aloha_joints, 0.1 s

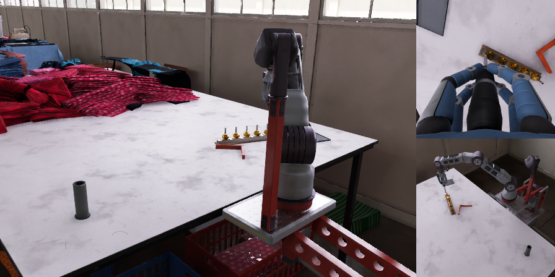R joints 44 44 59 0 77 -141, 815 -488 201, 0 -1 -100, -12 99 -1, 5, tips 19 -11 146, 18 10 145, -18 10 145, -18 -12 146. Torso joints 297. Base. Camera -368 975 635, 71 -63 -33, -66 -75 2
[0.772, 0.766, 1.025, 0.003, 1.346, -2.461, 0.04, 0.019, -0.011, 0.146, 0.018, 0.010, 0.145, -0.018, 0.010, 0.145, -0.018, -0.012, 0.146, 0.297, 0.000, 0.000, 0.000]

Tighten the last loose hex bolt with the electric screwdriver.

[0.772, 0.765, 1.026, 0.003, 1.346, -2.461, 0.00, 0.016, 0.005, 0.138, 0.026, -0.012, 0.133, -0.010, -0.013, 0.132, -0.010, 0.012, 0.133, 0.297, 0.000, 0.000, 0.000]
